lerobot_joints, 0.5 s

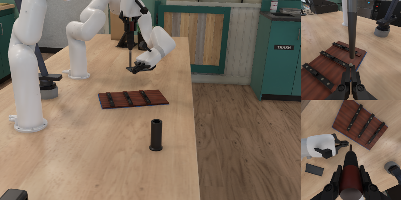R joints 30 17 29 80 -8 85 97, 393 111 336, 0 1 -100, -64 -77 0, 34. L joints -52 52 61 116 13 74 55, 418 139 116, -60 -71 -37, -77 64 -1, 2. Camera 629 -1479 593, -8 93 -37, 100 9 2
{"right_j1.pos": 29.7, "right_j2.pos": 17.0, "right_j3.pos": 28.6, "right_j4.pos": 79.8, "right_j5.pos": -7.6, "right_j6.pos": 85.1, "right_j7.pos": 97.5, "right_grip.pos": 39, "left_j1.pos": -52.0, "left_j2.pos": 52.3, "left_j3.pos": 61.2, "left_j4.pos": 115.8, "left_j5.pos": 13.5, "left_j6.pos": 74.4, "left_j7.pos": 54.8, "left_grip.pos": 2}

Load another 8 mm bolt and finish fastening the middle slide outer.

{"right_j1.pos": 30.4, "right_j2.pos": 19.4, "right_j3.pos": 28.3, "right_j4.pos": 77.3, "right_j5.pos": -8.7, "right_j6.pos": 85.3, "right_j7.pos": 97.5, "right_grip.pos": 0, "left_j1.pos": -52.1, "left_j2.pos": 52.2, "left_j3.pos": 61.2, "left_j4.pos": 115.7, "left_j5.pos": 13.5, "left_j6.pos": 74.6, "left_j7.pos": 54.8, "left_grip.pos": 0}
